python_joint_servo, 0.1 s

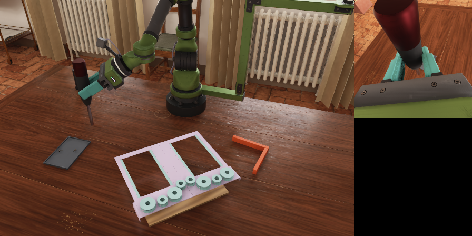R joints -14 0 -19 127 -95 54 -81, 383 -192 1014, 42 -75 -50, -87 -49 0, 38. Camera 1028 359 1478, -76 -30 -58, -35 93 -1
arm.servo_j([-0.242, -0.003, -0.340, 2.215, -1.666, 0.936, -1.406])
arm.gripper.move(0.038)

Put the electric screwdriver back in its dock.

arm.servo_j([-0.181, -0.033, -0.391, 2.230, -1.663, 0.964, -1.427])
arm.gripper.move(0.028)
